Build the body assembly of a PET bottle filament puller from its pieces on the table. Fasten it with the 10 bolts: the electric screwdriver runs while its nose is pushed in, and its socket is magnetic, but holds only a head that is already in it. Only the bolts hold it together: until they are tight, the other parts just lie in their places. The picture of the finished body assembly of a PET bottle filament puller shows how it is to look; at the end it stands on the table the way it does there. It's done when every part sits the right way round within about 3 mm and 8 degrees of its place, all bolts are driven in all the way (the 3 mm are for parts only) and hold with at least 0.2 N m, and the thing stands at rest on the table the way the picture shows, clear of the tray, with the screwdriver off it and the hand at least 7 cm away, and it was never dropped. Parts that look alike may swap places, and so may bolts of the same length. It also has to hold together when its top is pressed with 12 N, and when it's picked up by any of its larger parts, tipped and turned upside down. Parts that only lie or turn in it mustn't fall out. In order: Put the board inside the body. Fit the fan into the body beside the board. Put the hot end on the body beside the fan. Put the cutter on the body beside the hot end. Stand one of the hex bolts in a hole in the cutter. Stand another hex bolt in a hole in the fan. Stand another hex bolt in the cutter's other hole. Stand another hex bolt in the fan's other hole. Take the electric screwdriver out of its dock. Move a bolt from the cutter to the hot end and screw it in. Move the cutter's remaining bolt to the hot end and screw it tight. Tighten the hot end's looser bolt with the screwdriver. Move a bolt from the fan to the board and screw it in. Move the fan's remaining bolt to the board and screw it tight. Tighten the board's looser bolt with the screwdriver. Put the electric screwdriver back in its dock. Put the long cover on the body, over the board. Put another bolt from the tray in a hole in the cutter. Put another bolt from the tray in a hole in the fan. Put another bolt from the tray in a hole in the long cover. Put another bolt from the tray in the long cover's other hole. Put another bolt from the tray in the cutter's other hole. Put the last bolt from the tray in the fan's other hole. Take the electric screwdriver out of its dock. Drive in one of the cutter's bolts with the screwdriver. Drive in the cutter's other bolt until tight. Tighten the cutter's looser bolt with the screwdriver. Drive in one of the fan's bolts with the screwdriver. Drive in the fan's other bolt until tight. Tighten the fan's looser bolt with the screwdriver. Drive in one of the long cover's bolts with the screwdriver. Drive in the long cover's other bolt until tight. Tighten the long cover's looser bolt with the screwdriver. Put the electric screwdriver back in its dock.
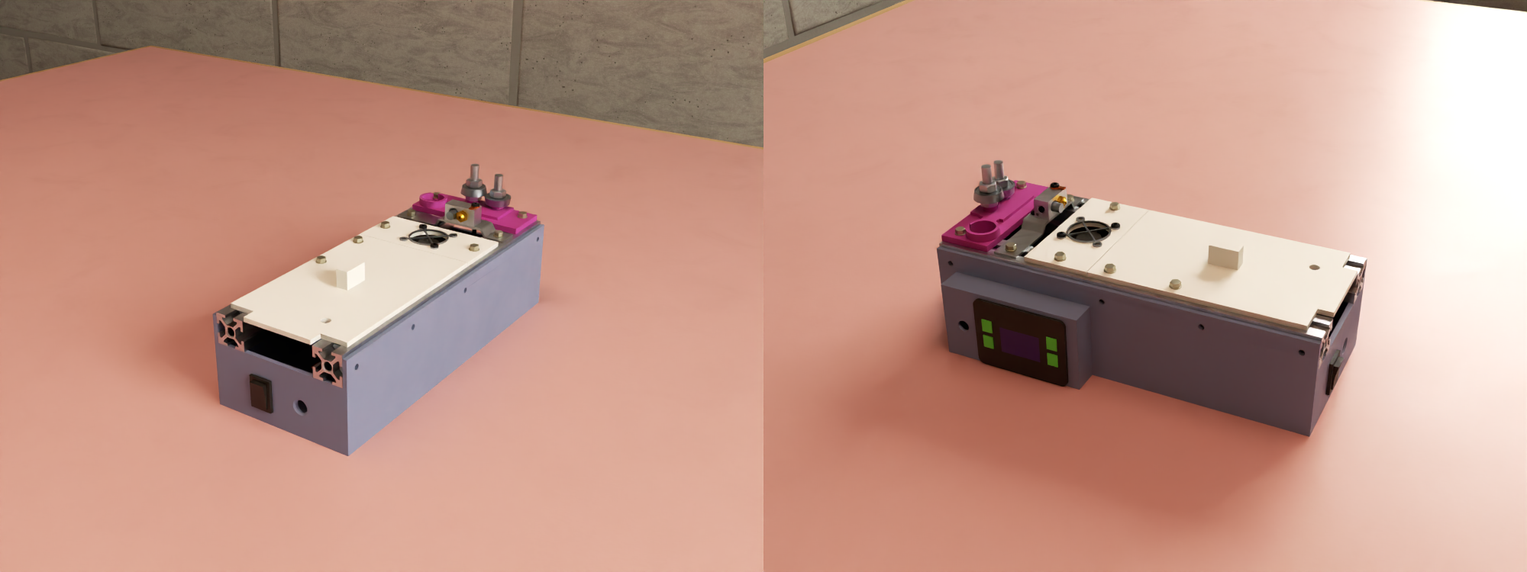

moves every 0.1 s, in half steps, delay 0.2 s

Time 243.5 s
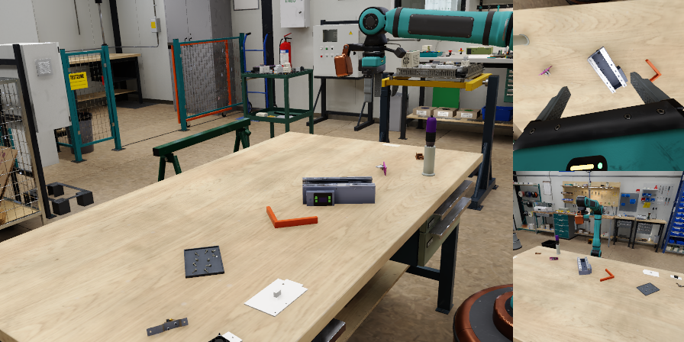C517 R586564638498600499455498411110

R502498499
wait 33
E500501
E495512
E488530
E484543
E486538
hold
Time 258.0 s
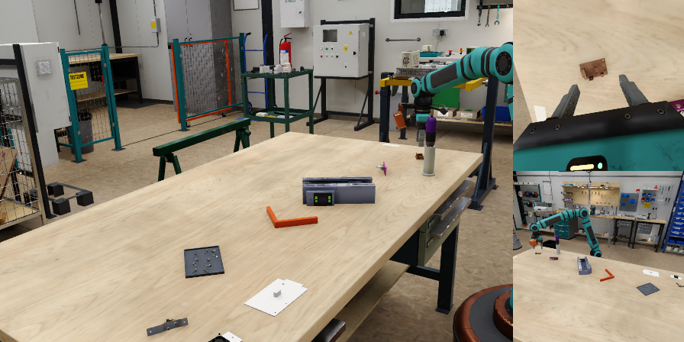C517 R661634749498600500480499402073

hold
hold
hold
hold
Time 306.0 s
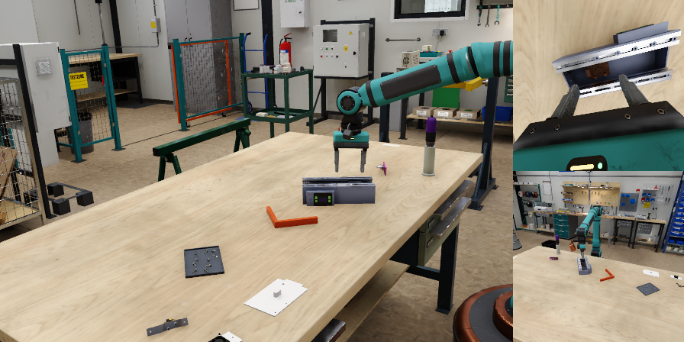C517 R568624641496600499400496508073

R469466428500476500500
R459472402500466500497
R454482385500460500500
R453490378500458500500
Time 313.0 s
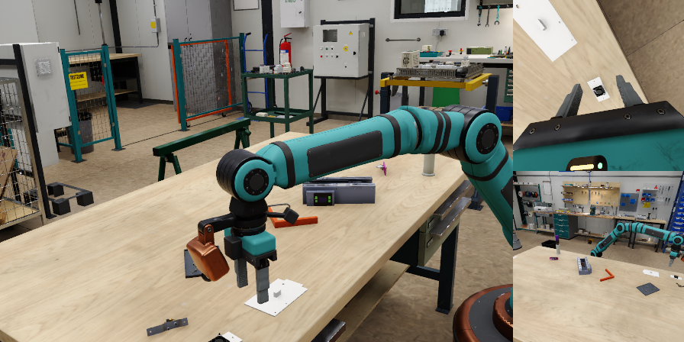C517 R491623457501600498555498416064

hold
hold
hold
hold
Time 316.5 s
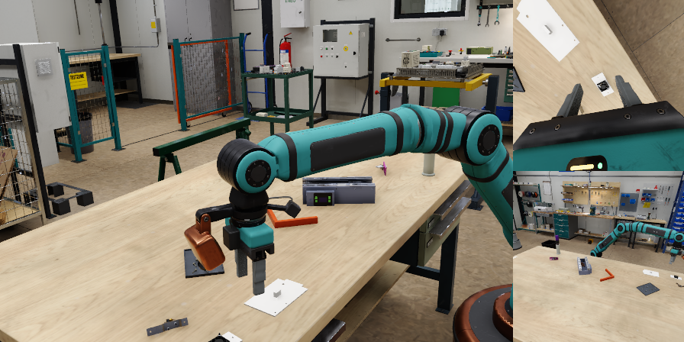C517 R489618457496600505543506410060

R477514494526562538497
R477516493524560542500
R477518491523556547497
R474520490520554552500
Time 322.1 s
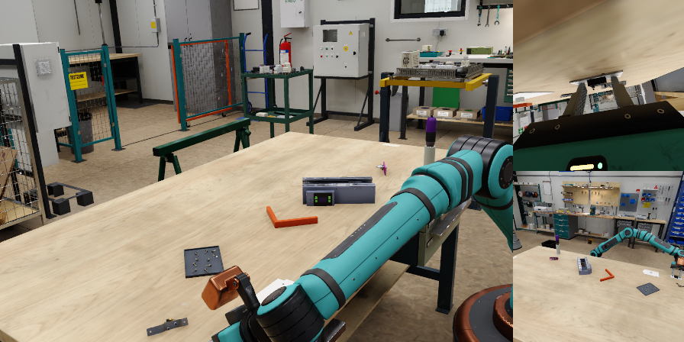C517 R473645451443558558429501430045

hold
R503496500500500500494
hold
R503496500500500500494
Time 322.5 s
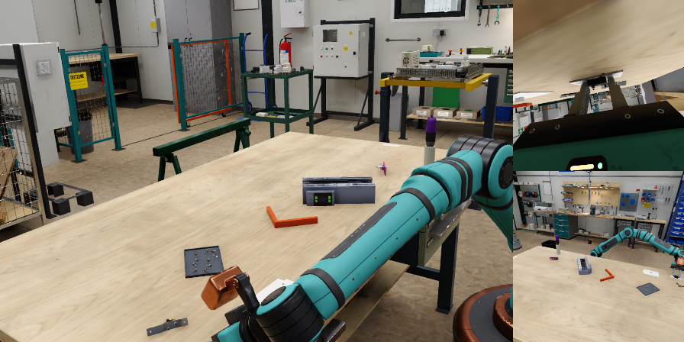C517 R473645451443558558429501430029

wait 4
R501486501
R501474501
R501464501
R503464500
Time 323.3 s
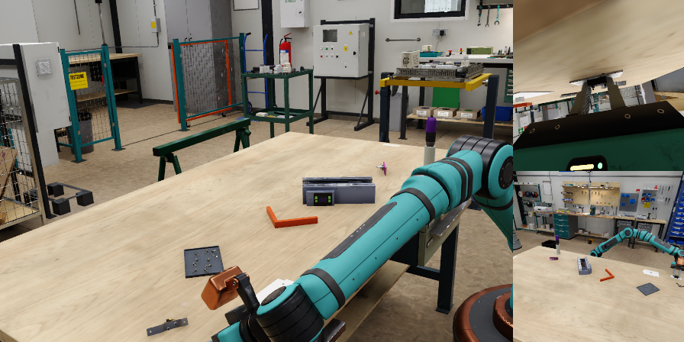C517 R473644451443558558429501430030

R503474500
hold
hold
hold
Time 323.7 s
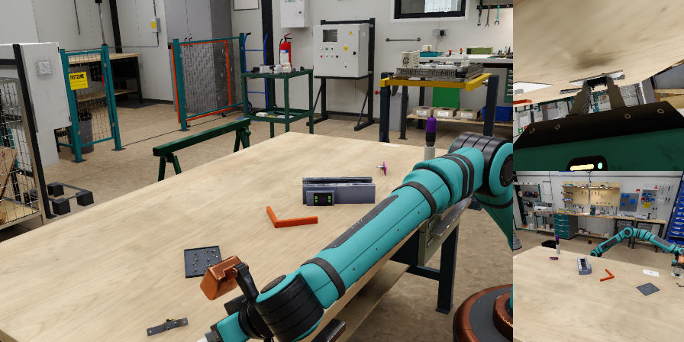C517 R473639451443558558429501429030

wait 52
R504482501
R506464503501498499500
R517448517511488491500
R533446535524476479500
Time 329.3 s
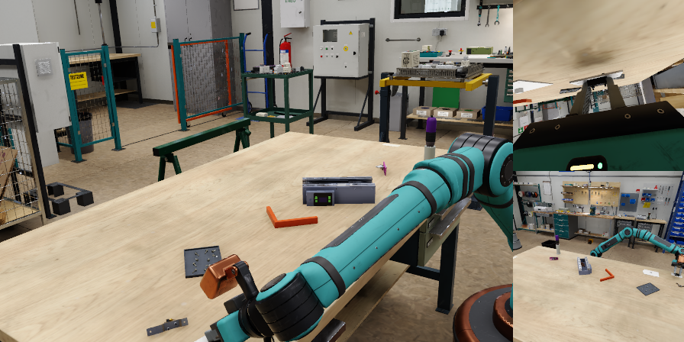C517 R473639451443558558429501429030

R553454557540462467500
R568466573549454456500
R577482582556448451500
R581492585558446449500
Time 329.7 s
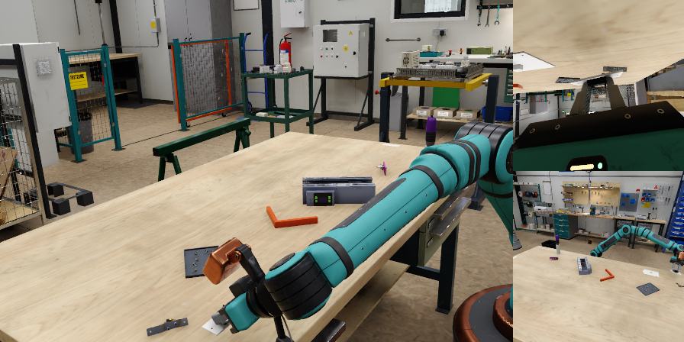C517 R477631456442557558439517422030

R580498584559446449500
R580498581559448449500
R581496580559448447500
R581494581560450447500
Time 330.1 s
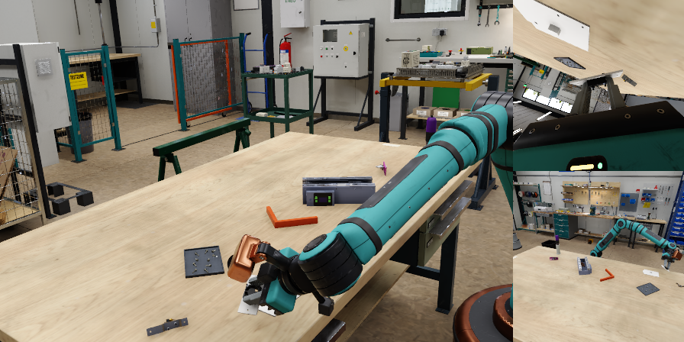C517 R490629470439554558477557421030

R580492584559450449500
R578494583559450448500
R578494583560448448500
R580498581561448447500
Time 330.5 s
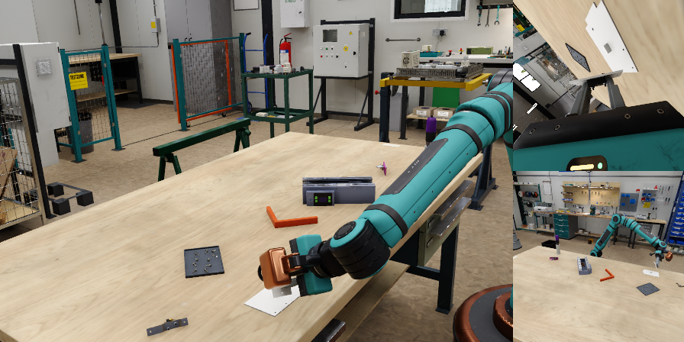C517 R504629484437553557520582447030

R581496581561450449500
R582496582560450449500
R580492583562450448500
R579492585562450448500
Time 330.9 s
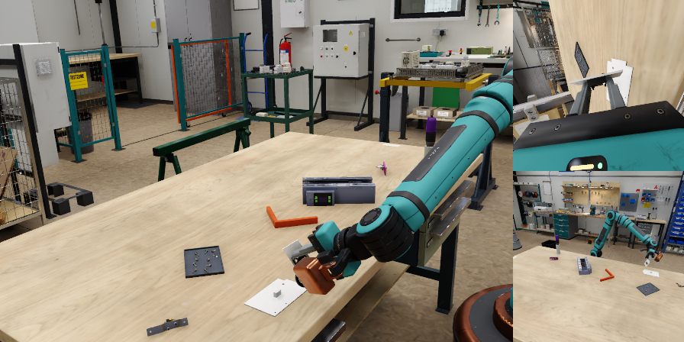C517 R518629498435552555557582490030

R577496583562450450500
R576500583561450450500
R576512584561450450500
R576524581561452451500
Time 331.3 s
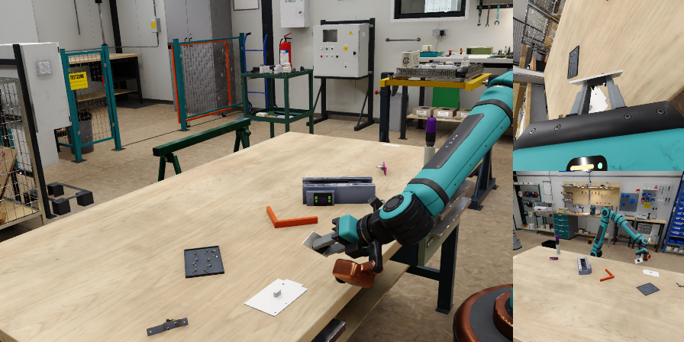C517 R531628513433552554574556538030

R569544567555458457500
R559562551543466466500
R540570531526478478500
R522566518512490490500
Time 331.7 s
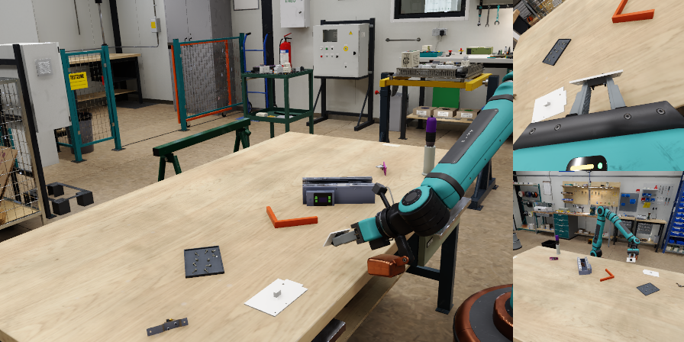C517 R544632527432552552567515573030

R511546507
R504524502
R503506500500500500500
hold
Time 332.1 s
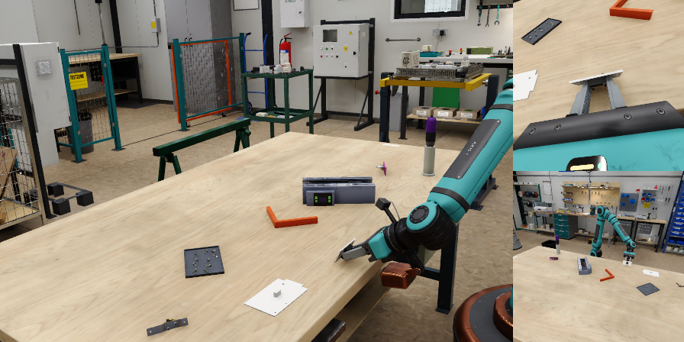C517 R549644531432552552560500580030

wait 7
R501498502
R501500502
R501502502
R503504500
R503496500
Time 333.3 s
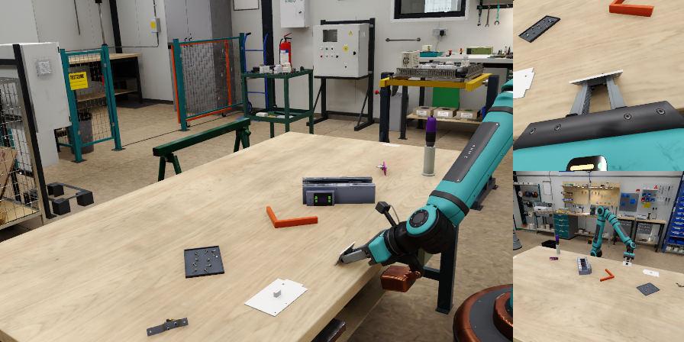C517 R549645531432552552560500580030

R503496500
hold
hold
hold
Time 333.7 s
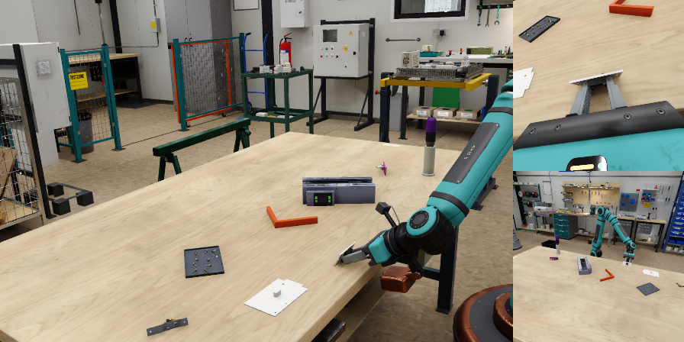C517 R549645531432552552560499580030

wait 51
R501498502500500500515
hold
hold
R503496500
hold
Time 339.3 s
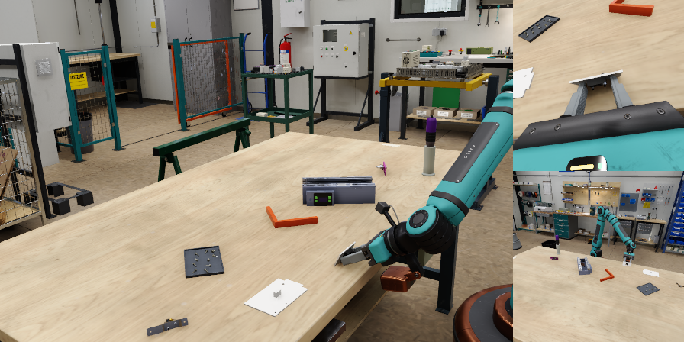C517 R549645531432552552560499580044

R508482497
R516458491500502500505
R516430495501510494500
R513414510502524483505
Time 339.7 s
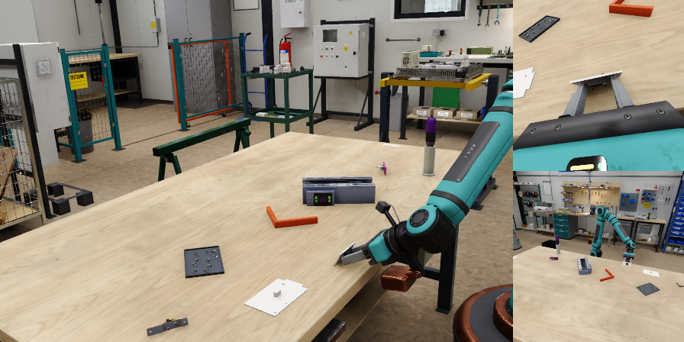C517 R549644531432552552560499580046

R507418525501534469500
R504432530497540459506
R506450524492540450500
R507462513486536445505
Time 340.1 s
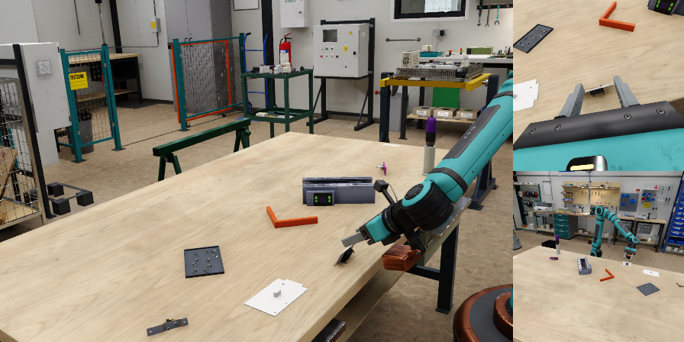C517 R551631532446559560570492571061

R508470499481530443500
R509472489474524443506
R504474488468520443500
R500482493465518444506
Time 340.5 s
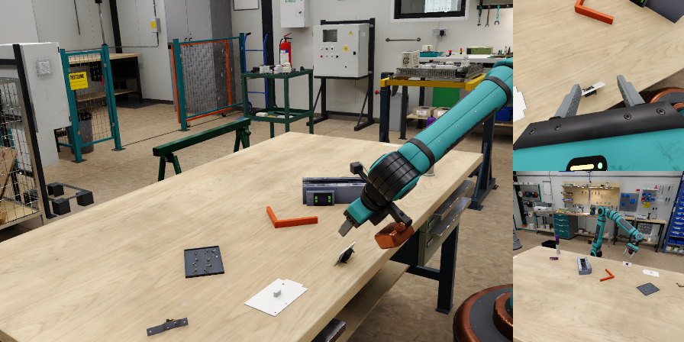C517 R552624534480576561577473558072

R496490499460516447500
R495498504455514450505
R493502505451510453500
R493508505448506456505
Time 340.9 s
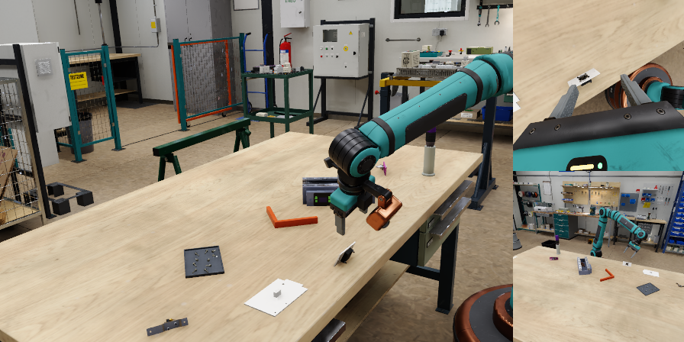C517 R551621532512589543571462559083

R493516502444502461500
R494522500438500466506
R496526499435498471500
R494524500433498477504
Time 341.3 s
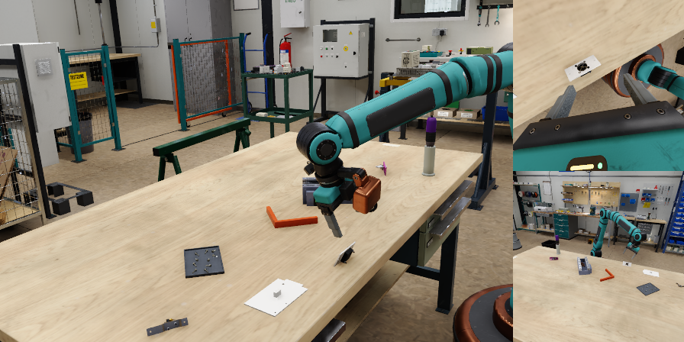C517 R550623532536592513564465569094

R490524501433498483500
R484526502436498490500
R484532502448500494500
R490540503466500498500
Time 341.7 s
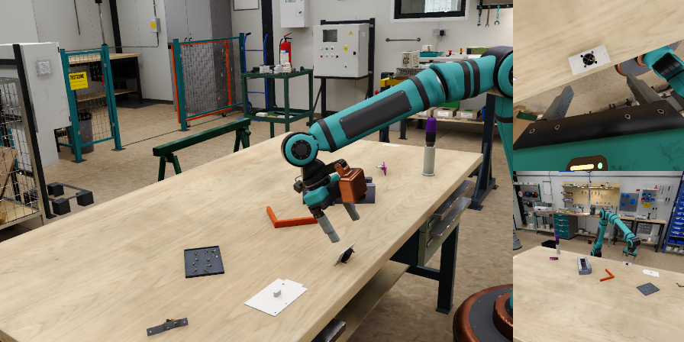C517 R548627532548585478559487580098

R496538501
hold
hold
hold
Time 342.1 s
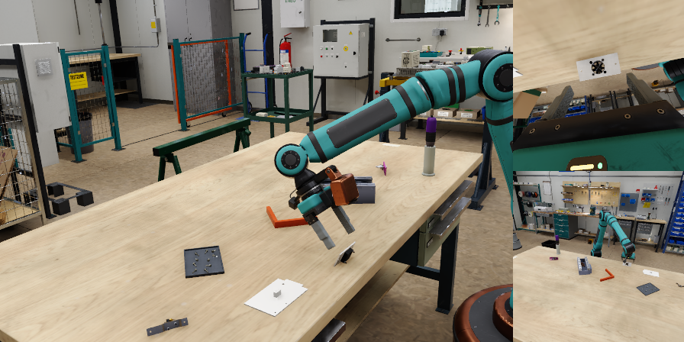C517 R545634533550578462559501581098

hold
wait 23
R504506502
R506518505503502500500
R508532507
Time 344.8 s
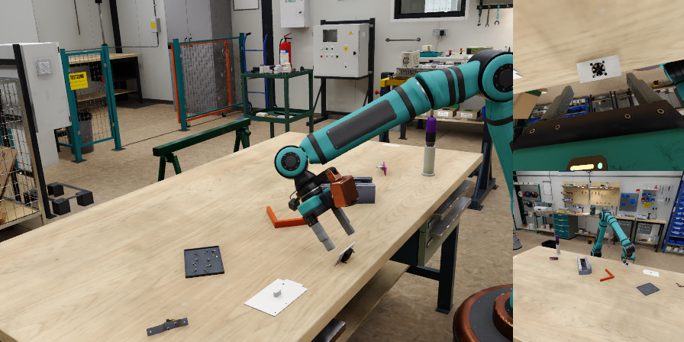C517 R545635533550578463559501581098

R505538506
R502538503
R501532502
R503522500
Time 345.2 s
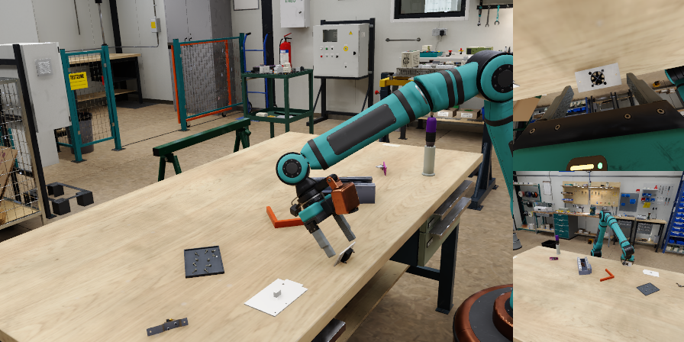C517 R546640533549579463560500580098

hold
hold
hold
R501496502500500500494
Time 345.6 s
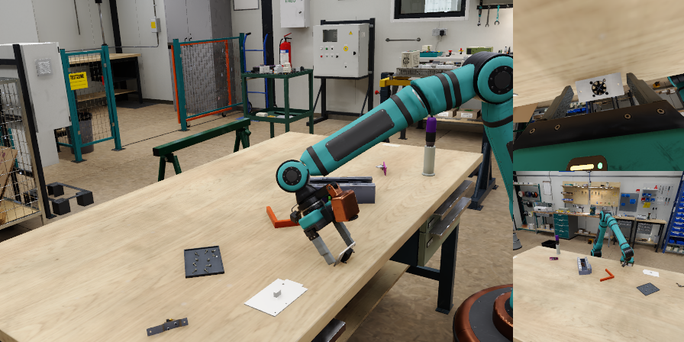C517 R546644533549579463560500580098

hold
R501496502500500500494
hold
R503498500500500500494
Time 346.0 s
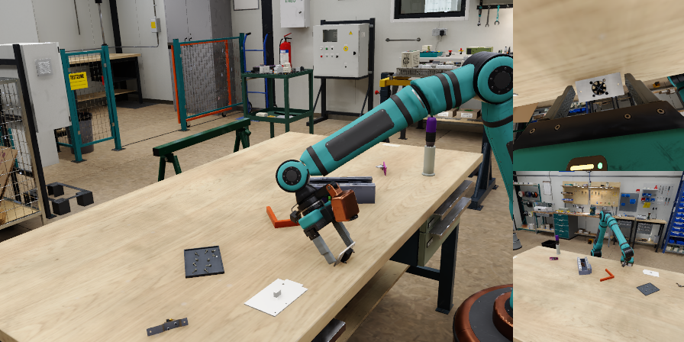C517 R546644534549579463560500580085

hold
R503498500500500500494
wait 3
R503494500
R503484500
R502472499
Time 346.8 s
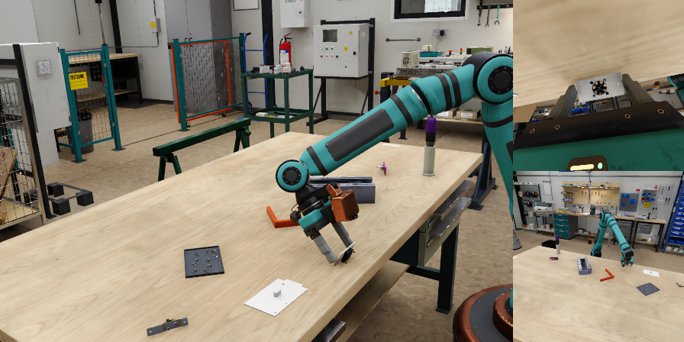C517 R546644534549579463560500580083

R502466499
R502470499
R500480500
hold
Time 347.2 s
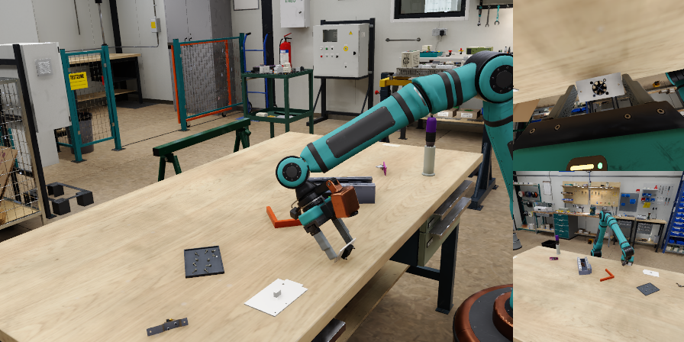C517 R546641533549579463560500580083

hold
hold
hold
hold
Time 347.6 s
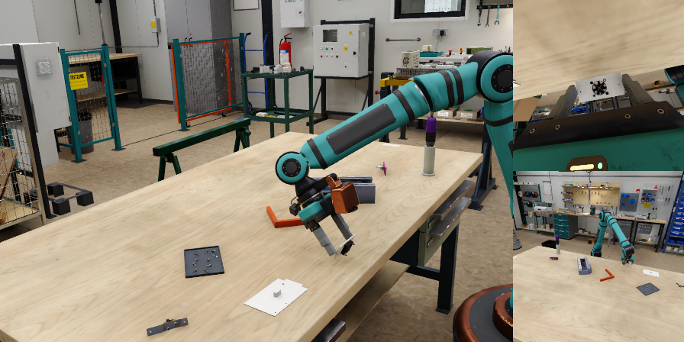C517 R546639533549579463560500580083

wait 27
R504492502
R502474503
R504456512504506499500
R503446540518520494500
R506450574530538487500
R506458606543554483500
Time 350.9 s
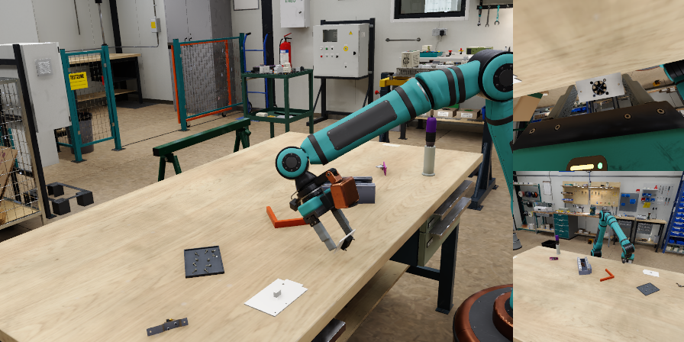C517 R546635534549579463561499579083

R506468625550566481500
R508478634554572479500
R507482636554574480500
R509484637556574481500
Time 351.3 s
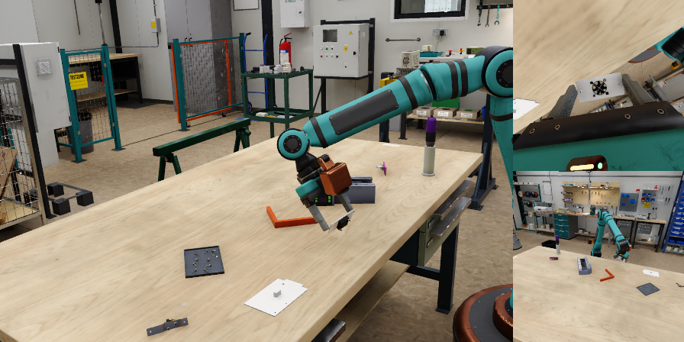C517 R546628552547582468581474552083

R510482635557574481500
R509482636556576482500
R507482635555576484500
R509484636555576484500
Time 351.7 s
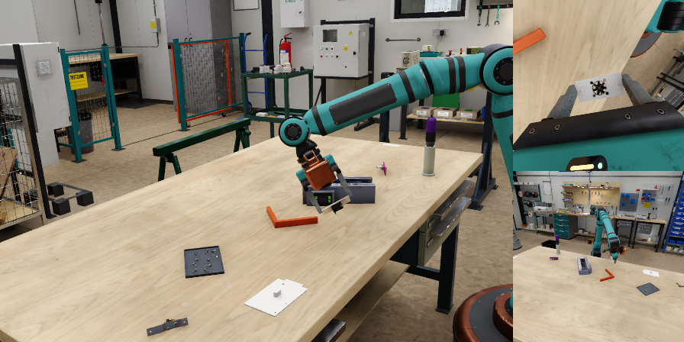C517 R548625575545586475589454501083

R510484635554576485500
R510486637555576485500
R510484636555578486500
R510484635555578487500
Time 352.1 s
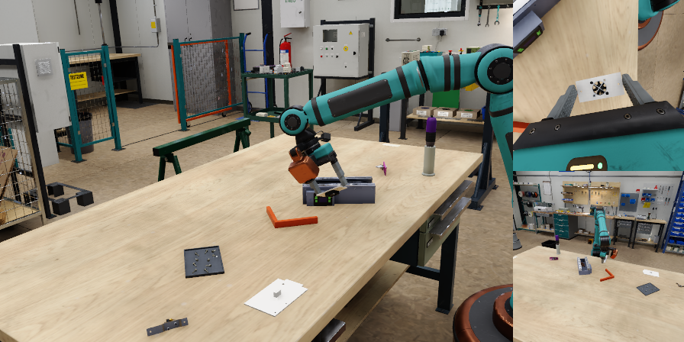C517 R549623599544588481571454447083

R509488635554578488500
R509492635554576488500
R511500631552574490500
R512510612546564492500
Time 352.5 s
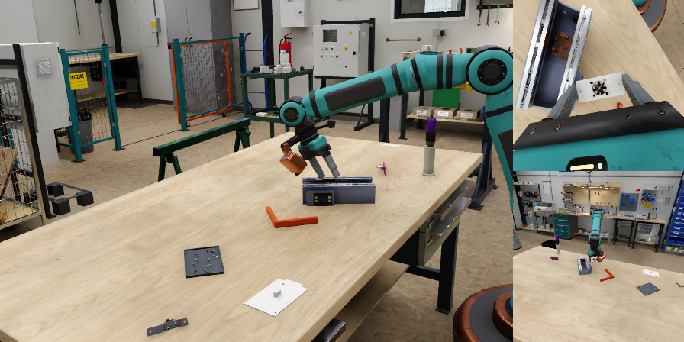C517 R550621622544589488533472410083

R510524587537550494500
R505536548524528497500
R500542522512512498500
R500530504
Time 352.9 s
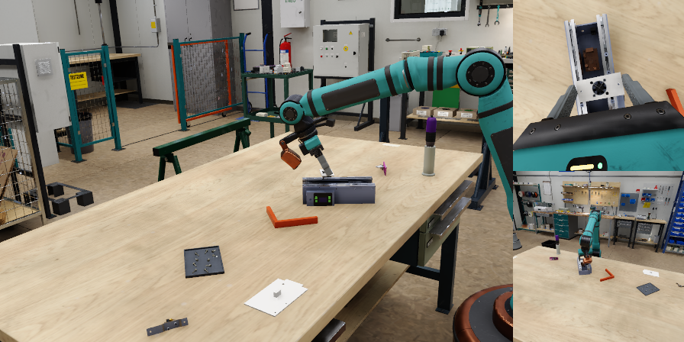C517 R551624640546589494495496400083

hold
hold
hold
hold
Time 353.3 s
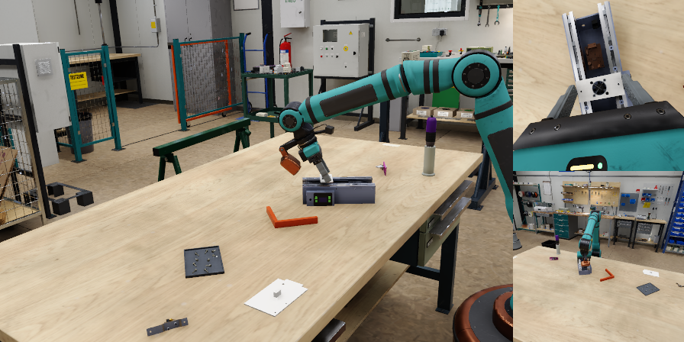C517 R551629642547588495493499400083

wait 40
R500502498
R496506498502502500500
R496510500
R498510500
R500506500
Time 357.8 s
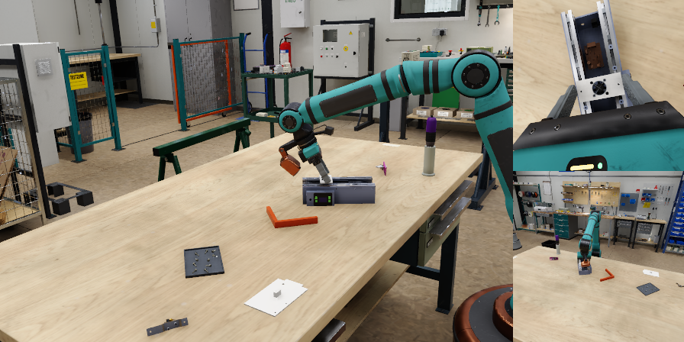C517 R551629642547588496492499400083

hold
hold
hold
hold
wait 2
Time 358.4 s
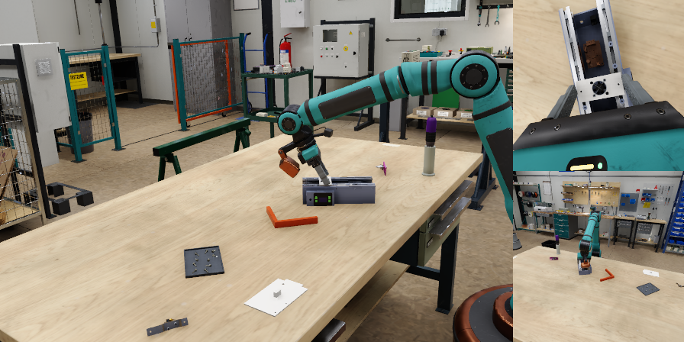C517 R550631642547588496492500400083

hold
hold
hold
R502500500500500500515
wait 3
R502492498
R502480498
